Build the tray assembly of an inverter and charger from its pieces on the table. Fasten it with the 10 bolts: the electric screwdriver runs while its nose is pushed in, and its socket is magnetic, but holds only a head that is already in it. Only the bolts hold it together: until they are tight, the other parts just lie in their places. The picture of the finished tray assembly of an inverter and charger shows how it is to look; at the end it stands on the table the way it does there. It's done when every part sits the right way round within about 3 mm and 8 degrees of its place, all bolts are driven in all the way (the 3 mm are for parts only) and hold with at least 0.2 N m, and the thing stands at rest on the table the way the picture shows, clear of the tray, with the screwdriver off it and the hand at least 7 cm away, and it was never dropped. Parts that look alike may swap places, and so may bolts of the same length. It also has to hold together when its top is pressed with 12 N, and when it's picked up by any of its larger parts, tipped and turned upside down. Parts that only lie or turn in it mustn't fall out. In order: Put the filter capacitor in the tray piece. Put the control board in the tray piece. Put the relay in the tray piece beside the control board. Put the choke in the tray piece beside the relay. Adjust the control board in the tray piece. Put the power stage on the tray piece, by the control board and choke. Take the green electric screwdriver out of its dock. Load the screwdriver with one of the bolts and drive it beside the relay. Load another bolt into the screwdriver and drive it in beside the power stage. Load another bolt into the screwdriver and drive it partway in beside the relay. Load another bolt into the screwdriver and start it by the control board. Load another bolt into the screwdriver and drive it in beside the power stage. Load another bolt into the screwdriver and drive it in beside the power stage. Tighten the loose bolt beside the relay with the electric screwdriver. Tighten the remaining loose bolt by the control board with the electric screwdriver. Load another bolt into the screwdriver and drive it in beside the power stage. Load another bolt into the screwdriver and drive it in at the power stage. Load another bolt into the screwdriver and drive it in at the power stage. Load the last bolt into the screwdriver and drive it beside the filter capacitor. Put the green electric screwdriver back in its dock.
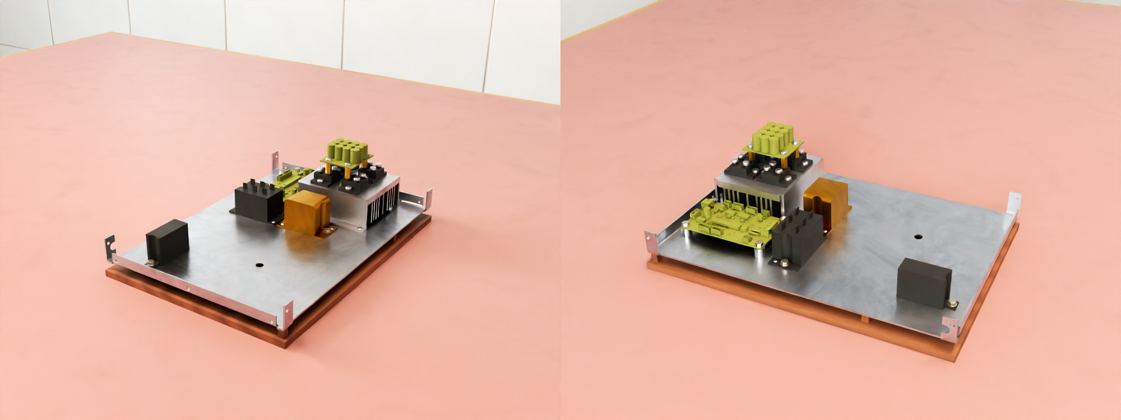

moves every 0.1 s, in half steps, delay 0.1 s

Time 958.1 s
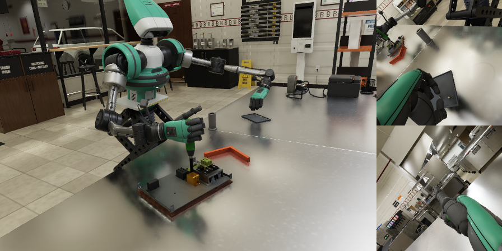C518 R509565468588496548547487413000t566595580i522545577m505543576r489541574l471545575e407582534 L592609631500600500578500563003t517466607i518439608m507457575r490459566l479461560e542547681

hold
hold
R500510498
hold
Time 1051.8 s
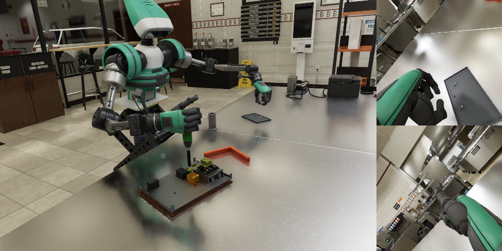C518 R506555464588494548547489412000t566595580i522544576m505541574r488540573l471545575e405579530 L598600624500600500453500588004t517466607i518439608m506456574r490459566l479461560e532550709

hold
hold
hold
hold
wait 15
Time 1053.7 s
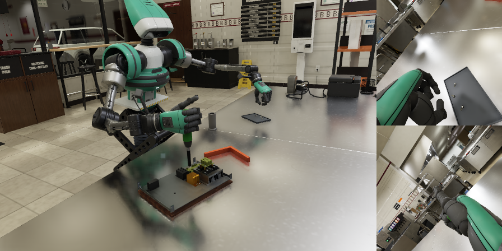C518 R507555464588494548547489412000t566595580i522544576m505541574r488540573l471545575e405579530 L598600624500600500453500588004t517466607i518439608m506456574r490459566l479461560e532550709

hold
hold
hold
hold
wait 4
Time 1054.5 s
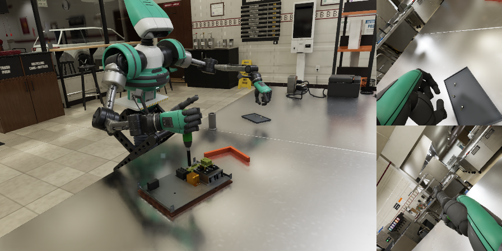C518 R507555464588494548547489412000t566595580i522544576m505541574r488540573l471545575e405579530 L598600624500600500453500588004t517466607i518439608m506456574r490459566l479461560e532550709

hold
hold
hold
hold
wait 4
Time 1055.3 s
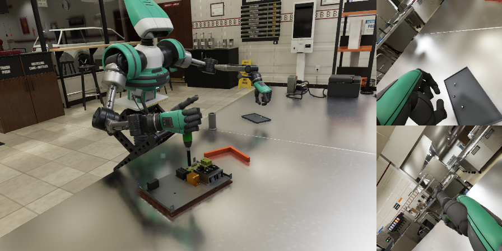C518 R507555464588494548547489412000t566595580i522544576m505541574r488540573l471545575e405579530 L598600624500600500453500588004t517466607i518439608m506456574r490459566l479461560e532550709

hold
hold
hold
hold
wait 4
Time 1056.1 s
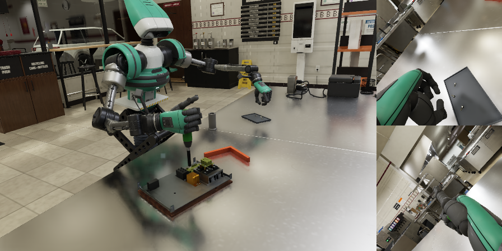C518 R507555464588494548547489412000t566595580i522544576m505541574r488540573l471545575e405579530 L598600624500600500453500588004t517466607i518439608m506456574r490459566l479461560e532550709

hold
hold
hold
hold
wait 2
